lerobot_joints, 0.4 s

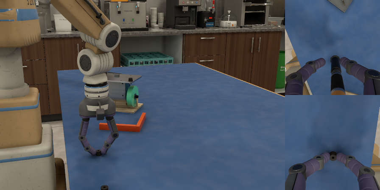R joints 78 68 -119 109 -52 -17 -49, 259 -425 778, -1 0 -100, -100 8 1, 10, tips 0 -12 146, 0 14 147. L joints 118 49 -127 113 -69 10 -40, 359 349 956, 1 0 -100, 98 -17 1, 26, tips 0 22 146, 0 -21 147. Torso joints 535. Base. Camera 167 -1175 1139, 26 93 -27, 96 -27 0
{"right_j1.pos": 78.5, "right_j2.pos": 67.9, "right_j3.pos": -119.2, "right_j4.pos": 109.1, "right_j5.pos": -52.3, "right_j6.pos": -16.7, "right_j7.pos": -48.6, "right_grip.pos": 8, "right_thumb_x.pos": 0.0, "right_thumb_y.pos": -12.4, "right_thumb_z.pos": 146.3, "right_index_x.pos": 0.0, "right_index_y.pos": 14.1, "right_index_z.pos": 147.2, "left_j1.pos": 117.8, "left_j2.pos": 48.6, "left_j3.pos": -126.6, "left_j4.pos": 112.8, "left_j5.pos": -68.9, "left_j6.pos": 9.7, "left_j7.pos": -39.5, "left_grip.pos": 21, "left_thumb_x.pos": 0.0, "left_thumb_y.pos": 21.7, "left_thumb_z.pos": 146.2, "left_index_x.pos": 0.0, "left_index_y.pos": -21.1, "left_index_z.pos": 146.9, "t1.pos": 535.1, "forward.pos": 0.0, "left.pos": 0.0, "turn_left.pos": 0.0}

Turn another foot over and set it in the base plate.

{"right_j1.pos": 82.2, "right_j2.pos": 66.6, "right_j3.pos": -116.8, "right_j4.pos": 116.0, "right_j5.pos": -59.5, "right_j6.pos": -17.5, "right_j7.pos": -39.8, "right_grip.pos": 0, "right_thumb_x.pos": 0.0, "right_thumb_y.pos": -7.4, "right_thumb_z.pos": 144.5, "right_index_x.pos": 0.0, "right_index_y.pos": 7.0, "right_index_z.pos": 144.3, "left_j1.pos": 117.7, "left_j2.pos": 48.5, "left_j3.pos": -126.6, "left_j4.pos": 112.8, "left_j5.pos": -68.9, "left_j6.pos": 9.6, "left_j7.pos": -39.4, "left_grip.pos": 21, "left_thumb_x.pos": 0.0, "left_thumb_y.pos": 21.7, "left_thumb_z.pos": 146.2, "left_index_x.pos": 0.0, "left_index_y.pos": -21.1, "left_index_z.pos": 146.9, "t1.pos": 535.2, "forward.pos": 0.0, "left.pos": 0.0, "turn_left.pos": 0.0}
